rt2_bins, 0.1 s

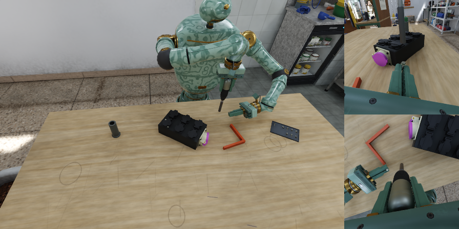R 479 7 281, 2 0 -100, -16 -99 0, 34. L 483 78 101, 7 -98 -19, -95 -1 -31, 3. Base. Camera 1116 -328 797, -69 8 -72, 12 99 1

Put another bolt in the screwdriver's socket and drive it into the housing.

0 128 128 128 128 128 128 198 127 121 129 122 144 131 245 128 128 128
